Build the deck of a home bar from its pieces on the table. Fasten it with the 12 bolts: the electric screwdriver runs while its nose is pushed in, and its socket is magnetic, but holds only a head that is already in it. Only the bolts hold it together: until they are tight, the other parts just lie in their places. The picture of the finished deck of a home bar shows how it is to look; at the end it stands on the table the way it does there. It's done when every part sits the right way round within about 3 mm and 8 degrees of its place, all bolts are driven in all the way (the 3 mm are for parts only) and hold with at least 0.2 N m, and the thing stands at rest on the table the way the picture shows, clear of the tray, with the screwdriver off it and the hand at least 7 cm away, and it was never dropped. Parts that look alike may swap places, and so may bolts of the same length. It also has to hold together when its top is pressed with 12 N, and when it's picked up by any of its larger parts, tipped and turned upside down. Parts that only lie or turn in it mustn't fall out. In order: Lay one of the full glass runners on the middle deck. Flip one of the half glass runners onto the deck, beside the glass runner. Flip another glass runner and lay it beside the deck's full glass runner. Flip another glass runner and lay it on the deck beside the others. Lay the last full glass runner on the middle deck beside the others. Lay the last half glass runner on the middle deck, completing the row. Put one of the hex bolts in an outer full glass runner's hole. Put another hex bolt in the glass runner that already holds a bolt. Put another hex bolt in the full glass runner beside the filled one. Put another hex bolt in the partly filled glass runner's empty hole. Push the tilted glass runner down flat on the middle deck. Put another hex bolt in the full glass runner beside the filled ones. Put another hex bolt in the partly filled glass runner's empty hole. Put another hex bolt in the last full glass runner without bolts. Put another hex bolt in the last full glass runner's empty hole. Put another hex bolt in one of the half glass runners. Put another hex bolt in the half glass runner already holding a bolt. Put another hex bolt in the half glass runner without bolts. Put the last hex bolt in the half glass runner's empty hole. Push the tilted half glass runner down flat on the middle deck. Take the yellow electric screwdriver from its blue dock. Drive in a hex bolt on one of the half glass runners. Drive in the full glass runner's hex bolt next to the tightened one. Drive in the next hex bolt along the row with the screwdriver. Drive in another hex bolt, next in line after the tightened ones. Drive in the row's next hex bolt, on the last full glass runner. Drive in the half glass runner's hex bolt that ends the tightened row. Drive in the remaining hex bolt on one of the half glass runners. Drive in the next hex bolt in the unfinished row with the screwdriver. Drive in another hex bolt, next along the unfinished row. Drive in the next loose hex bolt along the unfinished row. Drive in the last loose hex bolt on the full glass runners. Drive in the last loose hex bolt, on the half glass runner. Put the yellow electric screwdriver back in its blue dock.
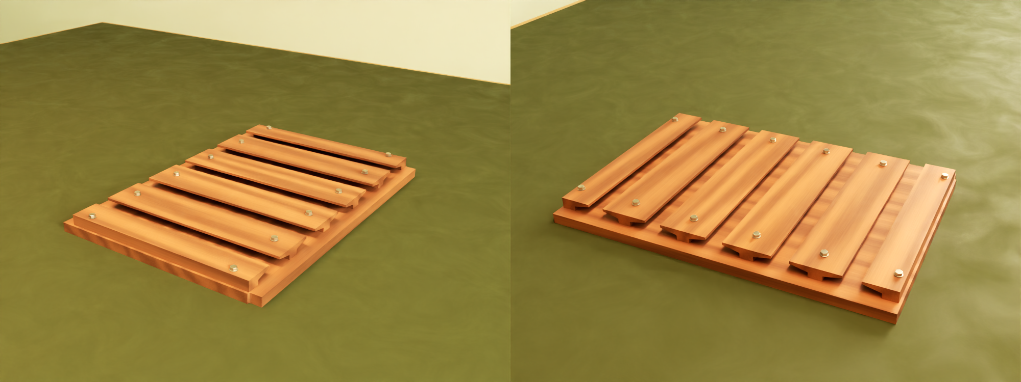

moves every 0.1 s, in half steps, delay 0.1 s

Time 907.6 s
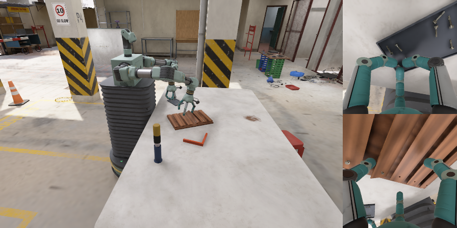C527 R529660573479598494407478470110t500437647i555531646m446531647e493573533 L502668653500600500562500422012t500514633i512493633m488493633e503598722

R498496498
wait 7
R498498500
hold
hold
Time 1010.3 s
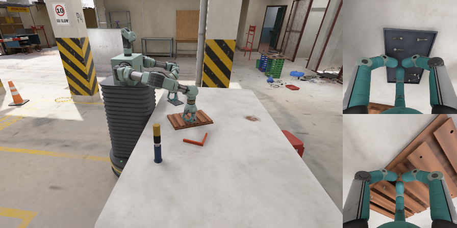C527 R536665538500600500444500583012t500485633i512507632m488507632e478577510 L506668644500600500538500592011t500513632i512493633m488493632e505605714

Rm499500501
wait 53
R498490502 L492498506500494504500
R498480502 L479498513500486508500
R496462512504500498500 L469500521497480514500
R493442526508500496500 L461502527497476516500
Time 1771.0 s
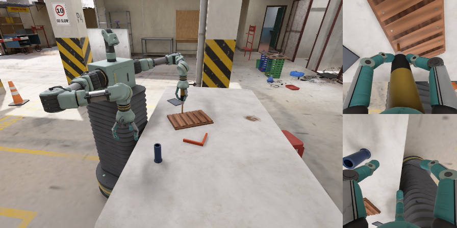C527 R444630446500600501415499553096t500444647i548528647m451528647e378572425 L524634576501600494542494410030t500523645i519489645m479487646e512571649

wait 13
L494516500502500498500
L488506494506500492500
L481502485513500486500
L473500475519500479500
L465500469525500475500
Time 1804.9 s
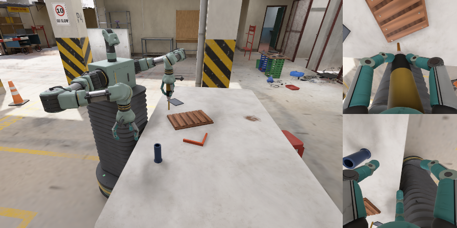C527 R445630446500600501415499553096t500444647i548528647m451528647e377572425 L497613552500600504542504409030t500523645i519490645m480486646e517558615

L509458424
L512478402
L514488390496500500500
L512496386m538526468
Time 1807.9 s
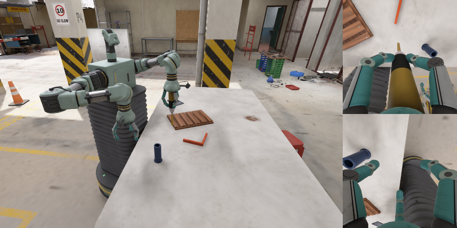C527 R445630446500600501415499553096t500444647i548528647m451528647e377572425 L502607488502600494542494409030t500523645i519490645m480486646e500554562

L443496532
L463496521
Lm538526468
hold
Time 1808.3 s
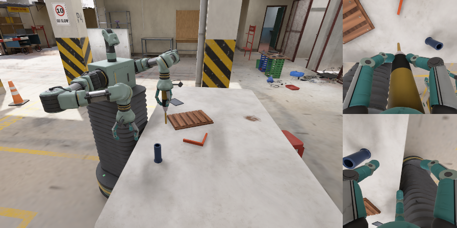C527 R445630446500600501415499553096t500444647i548528647m451528647e377572425 L492606492502600494542494409030t500523645i518490645m479486646e502553565

hold
hold
hold
B500499498
Li463519471 B503490490
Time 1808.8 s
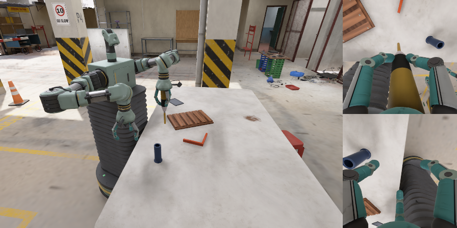C527 R445630446500600501415499553096t500444647i548528647m451528647e377572425 L492607493502600494542494409030t500523645i518490645m479486646e502553566

B506477475
L496496496 B510463461
B511455452
B512453452
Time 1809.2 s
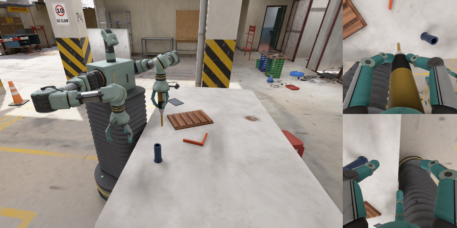C527 R436630437499600500419499558096t500444647i548528647m451528647e367572419 L486606481501600493537493407030t500523645i518490645m479486646e500553551

B510461459
B507475474
hold
hold
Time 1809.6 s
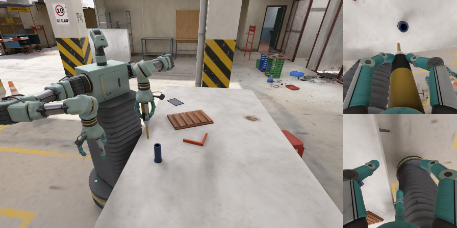C527 R414632413500600502426499567096t500444647i548528647m451528647e346572407 L468607451501600495525495403030t500523645i518490645m479486646e493553524

hold
hold
hold
hold
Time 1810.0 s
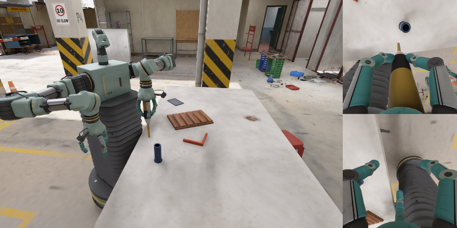C527 R416630417499600500426500567096t500444647i548528647m451528647e346572407 L471606455500600493526494404030t500523645i518490645m479486646e494553524

hold
hold
hold
hold
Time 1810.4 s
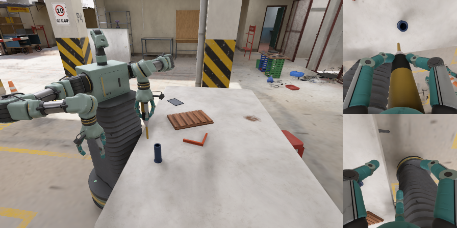C527 R415631415500600501426499567096t500444647i548528647m451528647e345572407 L469607453501600494525494403030t500523645i518490645m479486646e493553523

hold
hold
hold
hold
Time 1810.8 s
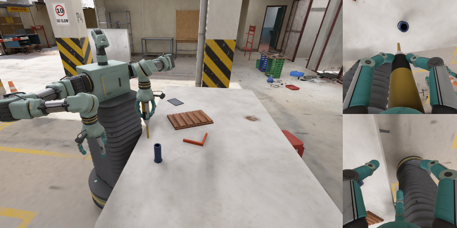C527 R415630415500600501426499567096t500444647i548528647m451528647e345572407 L470607453501600494526494403030t500523645i518490645m479486646e493553523

L502494504
L510494498
L518492489m537527468
L533492477
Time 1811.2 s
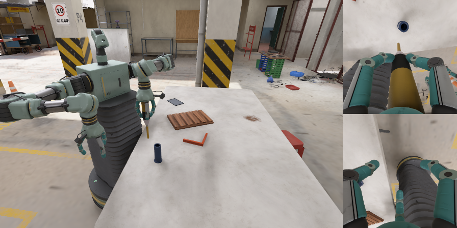C527 R415630415500600501426499567096t500444647i548528647m451528647e346572407 L470607453501600494526494403030t500523645i518490645m479486646e493553523

L545490468
L556486460
L558484460
L551484468i464519471
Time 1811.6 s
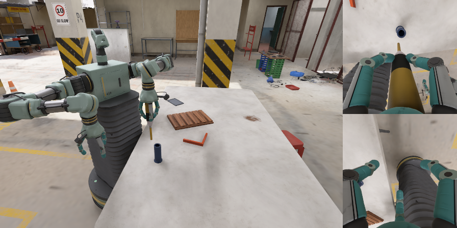C527 R415630415500600501426499567096t500444647i548528647m451528647e345572407 L476606448500600494526494403030t500523645i518490645m479486646e491553521

L537488477
L522490489
hold
hold
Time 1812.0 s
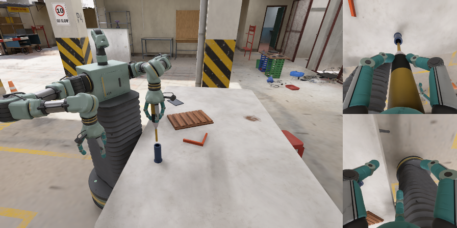C527 R415630415500600501426499567096t500444647i548528647m451528647e345572407 L483605443500600494526494403030t500523645i518490645m479486646e487553518

hold
hold
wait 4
L498504506
L498516506
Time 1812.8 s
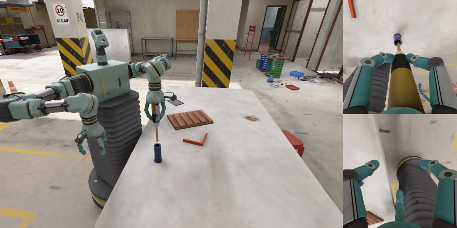C527 R415630415500600501426499567096t500444647i548528647m451528647e345572407 L483605443501600494525494403030t500523645i518490645m479486646e487553517

L498538506
L498560506
L498578506
L496590506
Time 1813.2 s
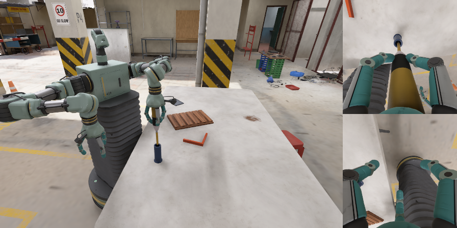C527 R415630415500600501426499567096t500444647i548528647m451528647e345572407 L483611443501600494526494404030t500523645i518490645m479486646e489556518

L496592506m538526468
L496588504
L498574504
L500560506
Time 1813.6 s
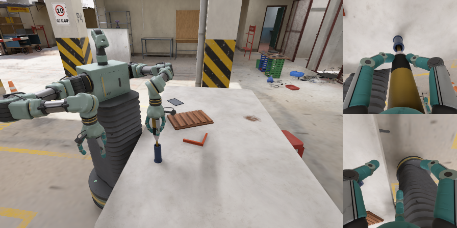C527 R415630415500600501426499567096t500444647i548528647m451528647e345572407 L483625443501600494526494404030t500523645i518490645m479486646e491564518

L500544506
L500532504
L500522504
L500516502
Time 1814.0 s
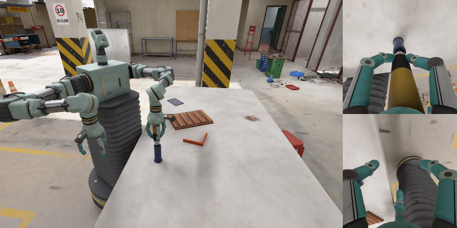C527 R415630415500600501426499567096t500444647i548528647m451528647e345572407 L483633444501600494526494404030t500523645i518490645m479486646e492570517

L500510502
L500506504
L500502504
hold
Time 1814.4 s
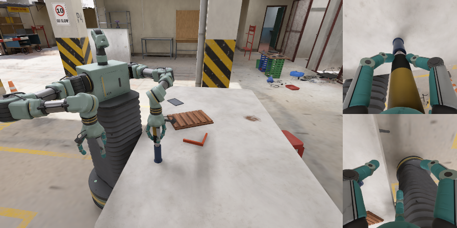C527 R415630415500600501426499567096t500444647i548528647m451528647e345572407 L483636443501600494526494403030t500523645i518490645m479486646e492572517

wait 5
L498498504t500479490i474513484m527519483
L498496504t500495498i493504497m507505497
Lt500501500i501500500m499500500
Lt500502500i502499500m498499500
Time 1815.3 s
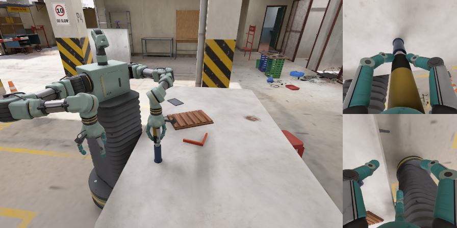C527 R415630415500600501426499567096t500444647i548528647m451528647e345572407 L483636443501600494526494404031t500524645i519490645m479486647e493572517

Lt500502500i502498500m498499500
Lt500502499m498499499
hold
hold
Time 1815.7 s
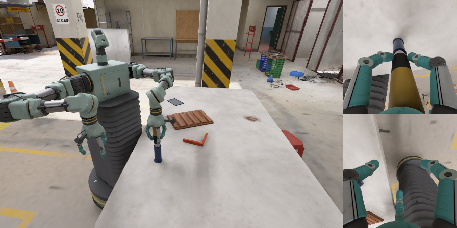C527 R415630415500600501426499567096t500444647i548528647m451528647e345572407 L483636443501600494526494404037t500527646i522488646m477484647e492572517

Lt500506501i506496500m495498500
L500496504t500513502i513492501m489495501
L500490504t500507502i508495501m494498501
L500478504t500508500i509495500m492497500
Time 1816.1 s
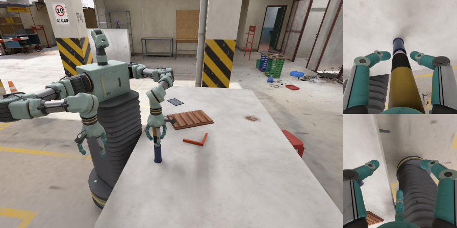C527 R415630415500600501426499567096t500444647i548528647m451528647e345572407 L483636443501600494526494404055t500536646i529483646m469481647e492572517

L500462506t500504500i505497500m496499500
L500438504t500507500i506496500m494497500
L500416504
L498398504t500505500i505497500m495497500
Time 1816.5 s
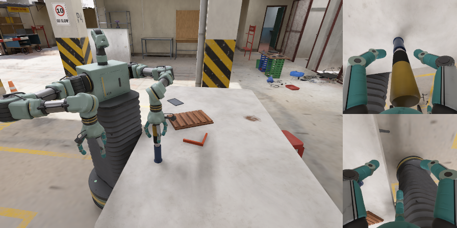C527 R415630415500600501426499567096t500444647i548528647m451528647e346572407 L483630444501600494526494404068t500542647i536479646m464479647e492569518

L496392504t500504500i505497500m496497500
L496390504t500505500i505497500m496498500
L498398504t500504500i504498500m496498500
L500414504
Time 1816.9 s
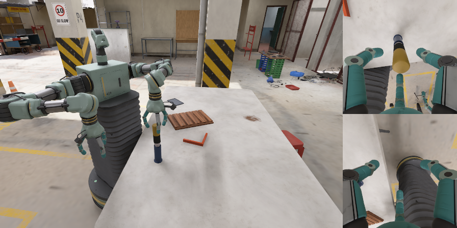C527 R415630415500600501426499567096t500444647i548528647m451528647e345572407 L483615444501600494525494403080t500548647i541476646m459476647e490559518

L500436506
L500460506
hold
hold
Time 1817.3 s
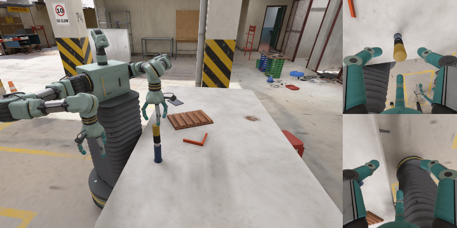C527 R415630415500600501426499567096t500444647i548528647m451528647e346572407 L483605444501600494525494403083t500550647i543475646m457475647e488552518

hold
hold
hold
hold
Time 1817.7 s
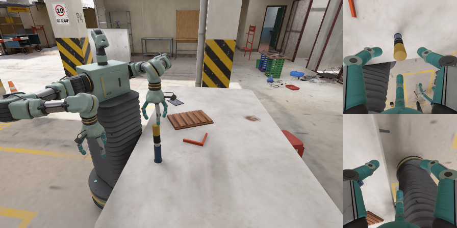C527 R415630415500600501426499567096t500444647i548528647m451528647e346572407 L483605444501600494526494403083t500550647i543475646m457475647e487552518

hold
hold
hold
hold
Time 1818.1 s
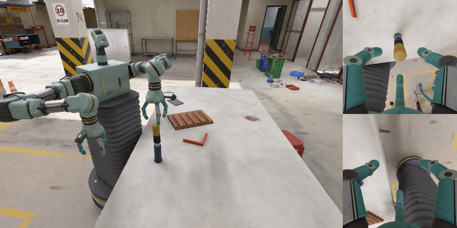C527 R415630415500600501426499567096t500444647i548528647m451528647e346572407 L483605444501600494526494403083t500550647i543475646m457475647e487552518

done
